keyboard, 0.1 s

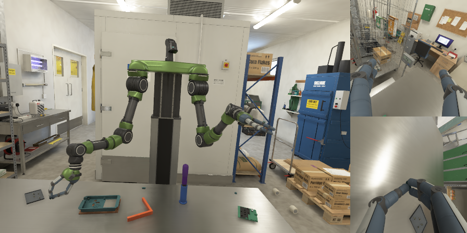R -568 575 855, -49 66 -57, -67 -70 -24, 0, tips 0 -8 144, 12 7 146, -12 7 146. L 431 181 853, 62 29 -72, -70 -19 -68, 126, tips 0 75 146, 12 -74 147, -12 -74 147. Base. Camera 1433, 1 17 99, 100 -6 0

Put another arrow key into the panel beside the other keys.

R> d4 r2 s4 i1 q3 j2
